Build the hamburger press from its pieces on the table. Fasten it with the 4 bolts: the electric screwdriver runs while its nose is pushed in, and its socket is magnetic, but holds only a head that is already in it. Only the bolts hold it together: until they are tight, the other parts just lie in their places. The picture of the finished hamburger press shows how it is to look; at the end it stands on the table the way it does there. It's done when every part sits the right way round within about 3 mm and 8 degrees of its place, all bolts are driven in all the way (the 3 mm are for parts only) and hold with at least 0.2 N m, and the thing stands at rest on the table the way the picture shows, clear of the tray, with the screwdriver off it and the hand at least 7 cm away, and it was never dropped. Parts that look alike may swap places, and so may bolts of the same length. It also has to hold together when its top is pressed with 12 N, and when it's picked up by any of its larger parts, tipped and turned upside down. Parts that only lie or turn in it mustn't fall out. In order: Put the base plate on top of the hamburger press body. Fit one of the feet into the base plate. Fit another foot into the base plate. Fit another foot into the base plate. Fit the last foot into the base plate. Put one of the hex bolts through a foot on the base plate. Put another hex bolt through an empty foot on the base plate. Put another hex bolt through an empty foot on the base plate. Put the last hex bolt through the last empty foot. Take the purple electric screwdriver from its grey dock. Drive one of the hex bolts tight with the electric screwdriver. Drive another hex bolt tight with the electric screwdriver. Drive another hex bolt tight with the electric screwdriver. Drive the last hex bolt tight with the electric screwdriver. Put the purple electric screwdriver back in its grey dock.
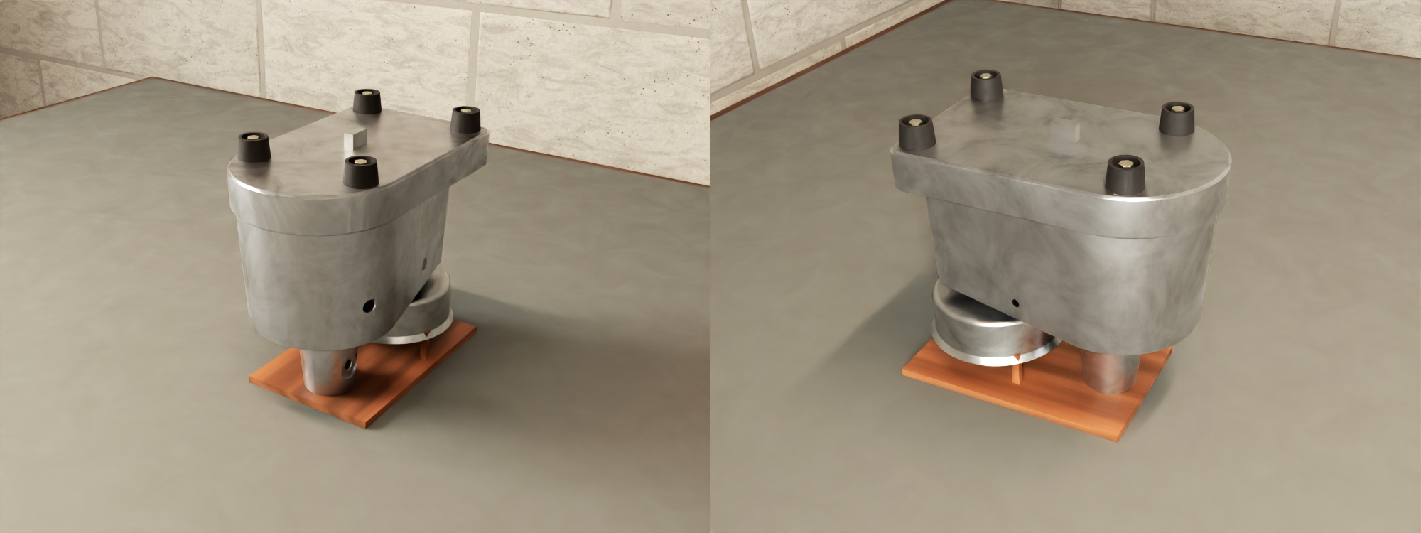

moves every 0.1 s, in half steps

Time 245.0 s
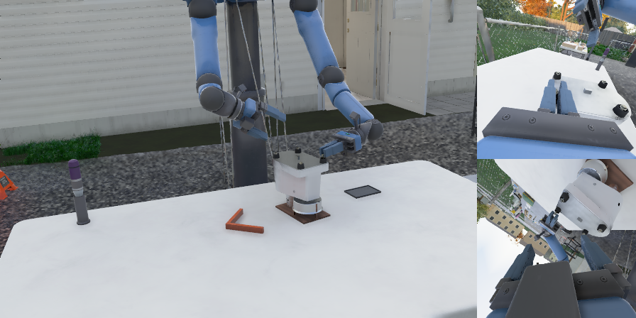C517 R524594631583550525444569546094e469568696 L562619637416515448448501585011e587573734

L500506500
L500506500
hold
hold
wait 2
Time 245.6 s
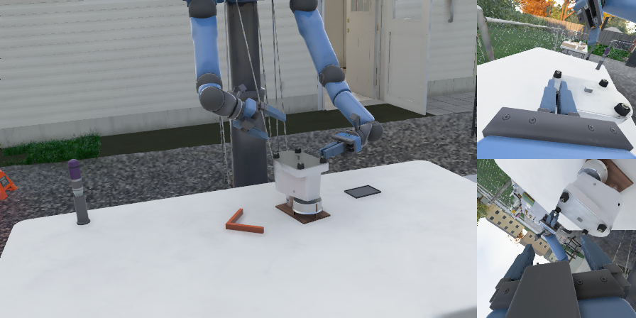C517 R524594631583550525444569546094e469568696 L562620637416515448448501585011e587572732

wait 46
L502500501500500500514
L502500501500500500512
L500498500
hold
hold
hold
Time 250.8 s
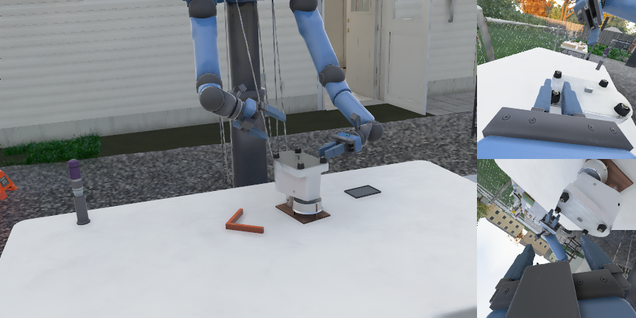C517 R524594631583550525444569546094e469568696 L562620637416515448448501585023e587572732

R497500501500500500470 L499498502
R480504502498502503500 L499484502
R458510505496506507500 L502466501
R431514506495508513500 L510454503
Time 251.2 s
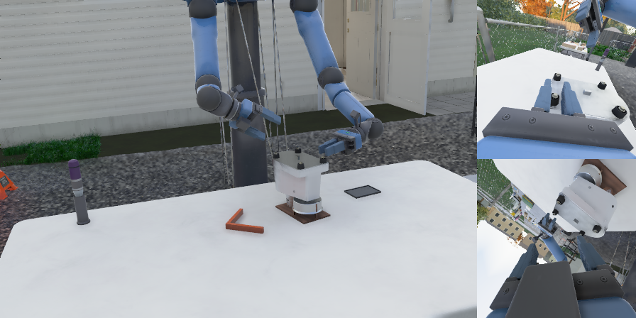C517 R519595631582553522443568546073e467570698 L563616637416515448448501585023e586575735

R413516510493510517500 L521446508
R404518509491512520500 L540444511
R400522509491512520500 L556444514
R399522511491512520500 L556448514
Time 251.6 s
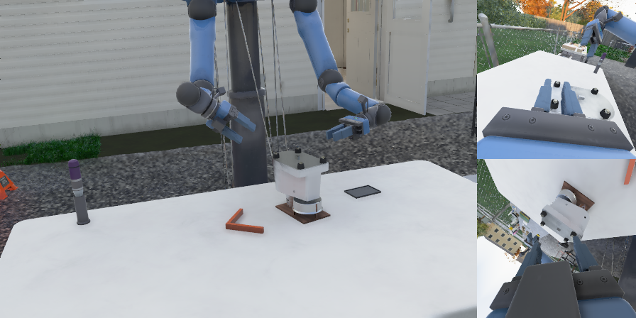C517 R498600633575565511438563547064e460575705 L571604640416515448447501585023e588577740

R399520511492512521500 L546456513
R397518510492512521500 L533468510
R397518510492512521500 L520478505
R397518510492512521500 L510488503
